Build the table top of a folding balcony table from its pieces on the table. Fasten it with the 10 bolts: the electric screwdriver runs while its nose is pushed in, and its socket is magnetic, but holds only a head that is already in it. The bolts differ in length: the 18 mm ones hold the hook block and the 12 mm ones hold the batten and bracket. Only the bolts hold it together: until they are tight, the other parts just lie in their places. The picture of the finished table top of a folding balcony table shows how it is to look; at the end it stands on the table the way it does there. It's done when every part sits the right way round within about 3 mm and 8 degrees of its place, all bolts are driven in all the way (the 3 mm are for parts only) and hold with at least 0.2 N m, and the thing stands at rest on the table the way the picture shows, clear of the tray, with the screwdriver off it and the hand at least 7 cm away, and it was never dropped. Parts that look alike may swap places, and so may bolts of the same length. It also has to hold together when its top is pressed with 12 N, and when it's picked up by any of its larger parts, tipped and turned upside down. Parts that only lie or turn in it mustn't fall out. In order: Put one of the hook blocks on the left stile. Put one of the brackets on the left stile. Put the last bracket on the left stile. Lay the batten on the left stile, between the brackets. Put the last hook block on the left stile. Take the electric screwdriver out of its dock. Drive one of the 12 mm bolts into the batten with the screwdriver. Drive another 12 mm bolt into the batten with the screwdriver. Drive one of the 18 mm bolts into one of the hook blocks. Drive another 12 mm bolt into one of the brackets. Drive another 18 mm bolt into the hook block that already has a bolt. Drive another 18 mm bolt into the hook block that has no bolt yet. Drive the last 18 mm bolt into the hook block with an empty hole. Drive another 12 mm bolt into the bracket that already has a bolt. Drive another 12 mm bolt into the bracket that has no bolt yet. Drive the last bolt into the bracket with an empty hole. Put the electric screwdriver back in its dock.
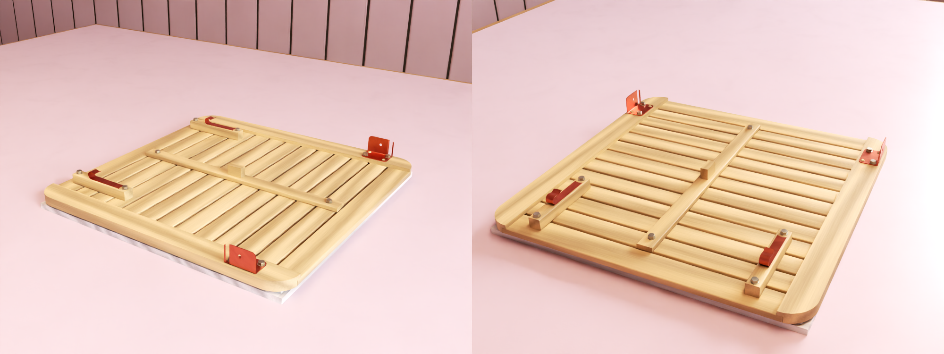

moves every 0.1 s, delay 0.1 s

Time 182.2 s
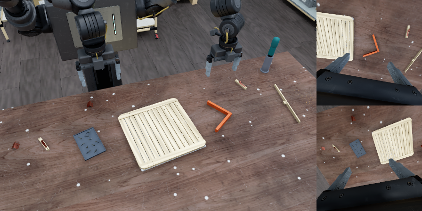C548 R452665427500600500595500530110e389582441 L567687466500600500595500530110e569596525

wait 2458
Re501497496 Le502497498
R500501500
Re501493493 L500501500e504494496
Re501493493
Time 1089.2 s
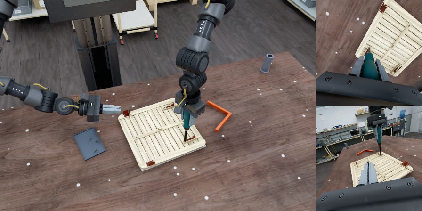C548 R463715438598517506506500400002e345663432 L531712421500600499434501575034e550606467

hold
hold
hold
L500504500
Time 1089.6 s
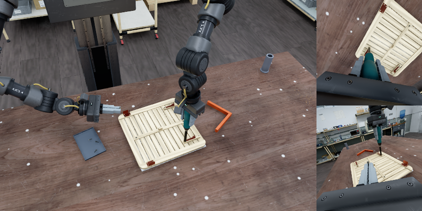C548 R463715438598517506506500400002e345663432 L531712421500600500434501575034e550606467

hold
hold
hold
hold
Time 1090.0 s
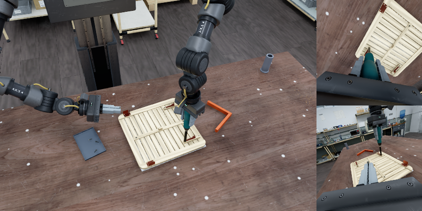C548 R463715438598517506506500400002e345663432 L531713421500600500433500575034e550606467

hold
hold
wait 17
L500503500
L500501500500498501500
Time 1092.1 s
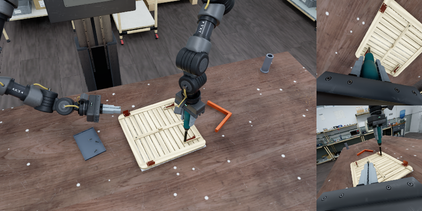C548 R463715438598517506506500400002e345663432 L531713421500600500433500575034e550606467

L500498501500496501500
L500495501500496501500
L499493501
L500493501
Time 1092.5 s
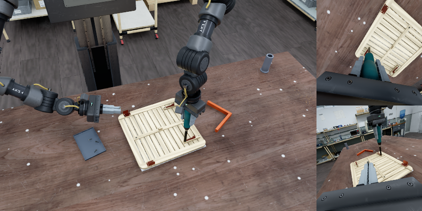C548 R464715437598517506506500400002e345663432 L532711421500600499430500572034e551606467

L499494501
hold
hold
hold
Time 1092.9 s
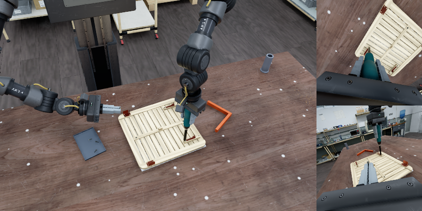C548 R463715438598517506506500400002e345663432 L531710421499600500430500572034e551605468

hold
hold
hold
hold
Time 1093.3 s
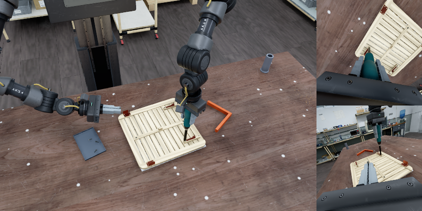C548 R464715437598517506506500400002e345663432 L531710421499600500430500572034e551605468

hold
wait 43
L500495500
L500488500
L498478500
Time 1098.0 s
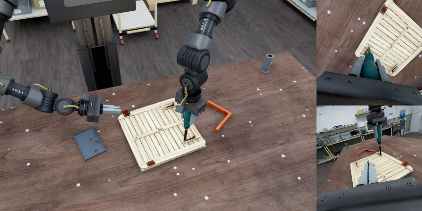C548 R464715437598517506506500400002e345663432 L531710421499600500430500572034e551605468

L496468501500499499500
R500499501 L488459503500497500500
L478454505500494500500
L467454508500492500500
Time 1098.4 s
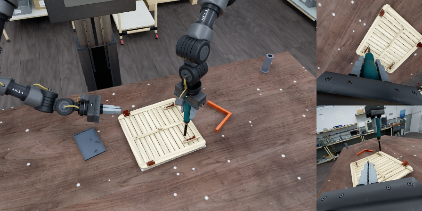C548 R464715437598517506506500400002e345663432 L530699421500600499429500571034e552597469

L459457509501490500500
L452462511501488500500
L448465512501487500500
L447469513500487500500
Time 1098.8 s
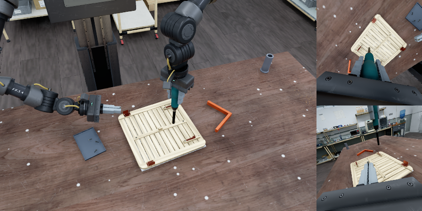C548 R464715438598517506506500400002e345663432 L513681425500600500419500559034e548586467

L446473514500486500500e475483488
L445477514500486501500e469479487
L444479514500486501500e464476487
L444481514500486500500
